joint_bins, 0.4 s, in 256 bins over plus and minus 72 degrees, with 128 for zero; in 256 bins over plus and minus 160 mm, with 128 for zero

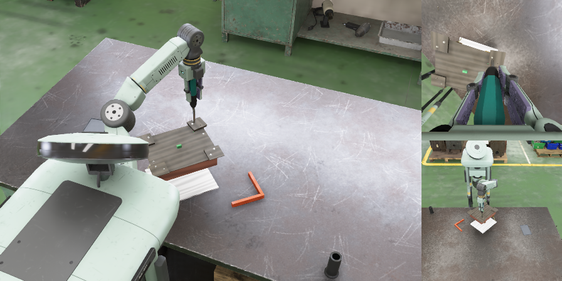R joints -40 116 76 61 72 114 -91, 794 58 346, -2 0 -100, 89 -46 -2, 27. Torso joints 617. Base. Camera -470 -560 1448, 67 29 -69, 39 -92 -1

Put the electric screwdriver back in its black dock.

128 128 126 133 127 128 131 0 128 128 128 128
